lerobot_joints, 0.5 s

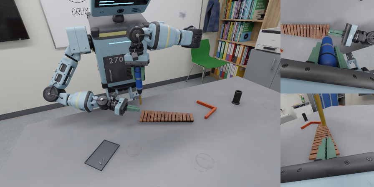R joints 38 43 -66 117 -29 -6 -119, 376 -8 88, 49 86 -15, 87 -50 0, 2. L joints 114 15 -80 108 95 -99 59, 391 8 287, 0 0 -100, -57 -82 0, 34. Torso joints 448. Base. Camera 1058 -186 585, -84 25 -49, 32 95 -7
{"right_j1.pos": 37.6, "right_j2.pos": 42.5, "right_j3.pos": -65.6, "right_j4.pos": 117.4, "right_j5.pos": -29.4, "right_j6.pos": -6.2, "right_j7.pos": -118.7, "right_grip.pos": 2, "left_j1.pos": 113.9, "left_j2.pos": 15.2, "left_j3.pos": -79.9, "left_j4.pos": 108.0, "left_j5.pos": 95.3, "left_j6.pos": -99.5, "left_j7.pos": 58.7, "left_grip.pos": 31, "t1.pos": 447.9, "forward.pos": 0.0, "left.pos": 0.0, "turn_left.pos": 0.0}

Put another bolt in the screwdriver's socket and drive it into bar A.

{"right_j1.pos": 37.5, "right_j2.pos": 41.5, "right_j3.pos": -65.1, "right_j4.pos": 116.5, "right_j5.pos": -29.6, "right_j6.pos": -5.6, "right_j7.pos": -118.6, "right_grip.pos": 0, "left_j1.pos": 114.1, "left_j2.pos": 14.2, "left_j3.pos": -79.7, "left_j4.pos": 107.6, "left_j5.pos": 95.6, "left_j6.pos": -99.6, "left_j7.pos": 59.3, "left_grip.pos": 18, "t1.pos": 448.0, "forward.pos": -0.1, "left.pos": 0.0, "turn_left.pos": 0.0}
